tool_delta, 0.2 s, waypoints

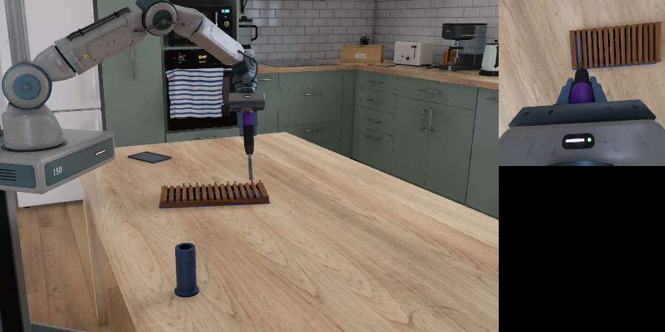R -4 337 1617, 6 91 -40, -99 0 -13, 32. Base. Camera 513, 0 27 96, 100 0 0

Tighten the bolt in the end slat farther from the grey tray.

R492488496500500500490 B500500500
